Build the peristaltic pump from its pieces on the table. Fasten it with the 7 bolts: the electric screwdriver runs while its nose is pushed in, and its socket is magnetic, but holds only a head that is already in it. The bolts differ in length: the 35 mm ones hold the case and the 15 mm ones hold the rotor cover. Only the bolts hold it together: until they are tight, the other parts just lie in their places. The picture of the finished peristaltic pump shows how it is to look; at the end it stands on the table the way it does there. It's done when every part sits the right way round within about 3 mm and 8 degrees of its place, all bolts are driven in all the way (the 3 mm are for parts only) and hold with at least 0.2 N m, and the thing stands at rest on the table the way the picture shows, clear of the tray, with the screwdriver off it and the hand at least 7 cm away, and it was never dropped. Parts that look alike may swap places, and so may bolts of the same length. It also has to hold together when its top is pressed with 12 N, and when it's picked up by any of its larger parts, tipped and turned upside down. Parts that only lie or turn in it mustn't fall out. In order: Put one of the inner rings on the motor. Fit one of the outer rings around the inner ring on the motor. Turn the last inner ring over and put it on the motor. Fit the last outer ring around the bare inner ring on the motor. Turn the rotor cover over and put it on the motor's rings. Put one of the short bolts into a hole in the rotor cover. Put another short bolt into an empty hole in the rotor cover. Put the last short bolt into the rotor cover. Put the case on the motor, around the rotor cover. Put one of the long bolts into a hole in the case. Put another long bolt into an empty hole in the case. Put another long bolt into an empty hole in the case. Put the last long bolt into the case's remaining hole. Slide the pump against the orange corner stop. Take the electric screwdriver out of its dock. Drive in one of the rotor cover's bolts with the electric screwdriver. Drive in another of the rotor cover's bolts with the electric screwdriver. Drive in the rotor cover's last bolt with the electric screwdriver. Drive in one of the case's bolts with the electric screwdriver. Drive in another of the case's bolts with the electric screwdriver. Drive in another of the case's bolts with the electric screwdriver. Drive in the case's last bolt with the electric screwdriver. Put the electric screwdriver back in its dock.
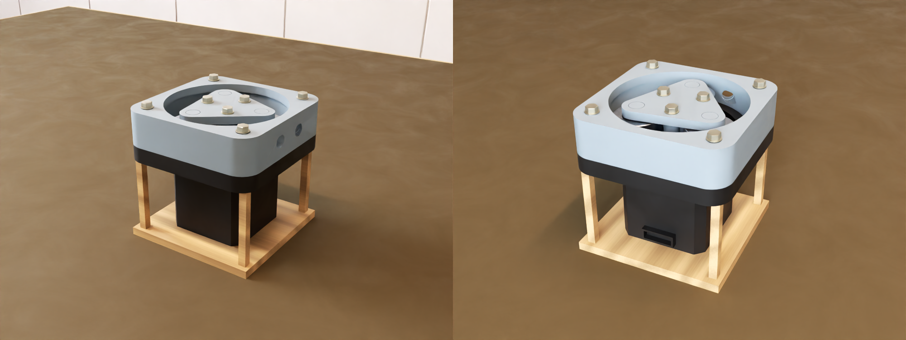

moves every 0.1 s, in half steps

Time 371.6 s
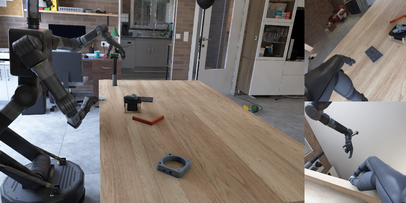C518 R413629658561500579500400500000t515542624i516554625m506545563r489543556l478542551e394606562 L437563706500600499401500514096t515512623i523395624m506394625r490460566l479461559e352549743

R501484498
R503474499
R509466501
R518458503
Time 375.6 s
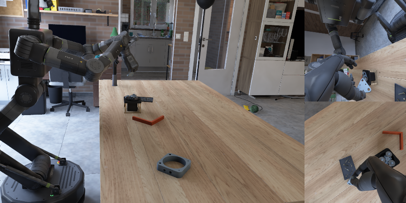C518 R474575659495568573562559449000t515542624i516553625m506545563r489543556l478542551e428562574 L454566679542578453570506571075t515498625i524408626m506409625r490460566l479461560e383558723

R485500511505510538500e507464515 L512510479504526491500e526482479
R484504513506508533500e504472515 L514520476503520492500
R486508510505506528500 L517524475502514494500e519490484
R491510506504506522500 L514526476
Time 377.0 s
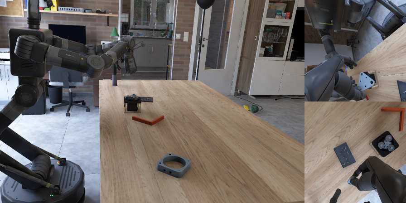C518 R471579663482560578538577449000t515542624i516553625m506545563r489543556l478542551e428558578 L460574672539576449579500561075t515498625i524408626m506409625r490460566l479461560e390557717

hold
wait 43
L499500494503500499500
L500504493504498498500
L504508488506496495500
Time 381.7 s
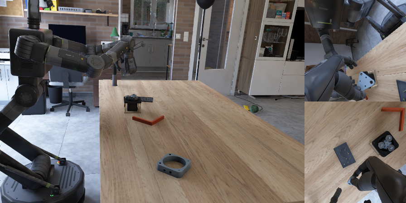C518 R471579663482560578538577449000t515542624i516553625m506545563r489543556l478542551e428558578 L460575671540577451579499562075t515498625i524408626m506409625r490460566l479461560e390557717

L505512486507496493500
L506514485507496493500
L505514486506496495500
L506514487506496495500
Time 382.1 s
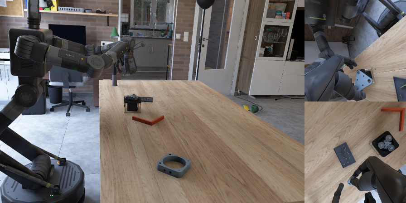C518 R471579663482560578538577449000t515542624i516553625m506545563r489543556l478542551e428558578 L462579669545577456577492564075t515498625i524408626m506409625r490460566l479461560e389558717

L506512487
L505510489
L506510492
L505510493
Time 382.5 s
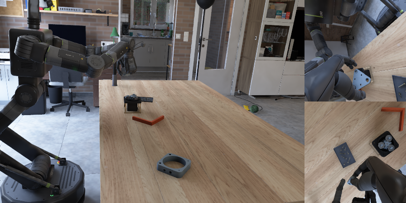C518 R471579663482560578538577449000t515542624i516553625m506545563r489543556l478542551e428558578 L463581667546577457576491564075t515498625i524408626m506409625r490460566l479461560e389559716

L505508493
L503506495
L501502496
hold
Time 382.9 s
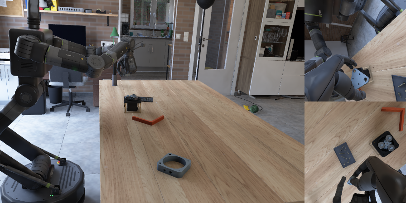C518 R471579663482560578538577449000t515542624i516553625m506545563r489543556l478542551e428558578 L464583667546577456576491564075t515498625i524408626m506409625r490460566l479461560e390560715

hold
hold
hold
L499498497
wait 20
L498496496t500498500i500501500m500503500
Lt500493500i500507500m500509500
Lt500489500i500510500m500512500
Lt500489500i500510500m500511500
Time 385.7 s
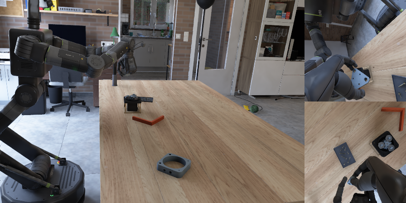C518 R471579663482560578538577449000t515542624i516553625m506545563r489543556l478542551e428558578 L464583666546577457576491564061t515492625i524415626m506417625r490460566l479461560e390560714

L498496499t500491500i500508500m500505500
Lt500501500i500500499m501500500
Lt500497499i499501499m500502499r500500499l500500499
Lt501493499i499503499m500504499r500500497l500500497
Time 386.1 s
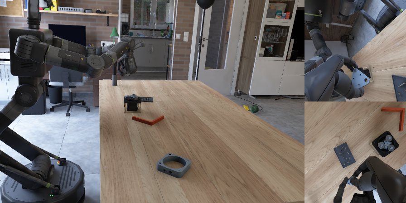C518 R471579663482560578538577449000t515542624i516553625m506545563r489543556l478542551e428558578 L464583667546577456576491564055t515489625i524418625m507420625r490460566l479461560e390560715

hold
Lt501491499i499506500m500506499r500500497l501500497
Lr500500497l501499497
Lr500500497
